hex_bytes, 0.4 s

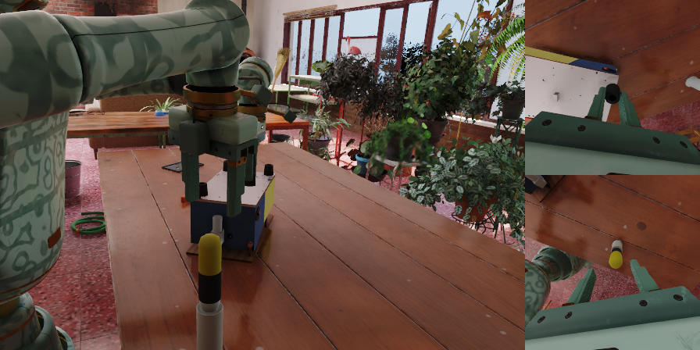R -61 191 508, -1 100 9, 84 5 -54, 62. L -18 259 857, 1 100 -8, -19 -8 -98, 24. Base. Camera 459, 1 29 96, 100 -4 0

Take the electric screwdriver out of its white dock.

7B080A88577E76D8426F07D979D9568A87CA830FE3800800800
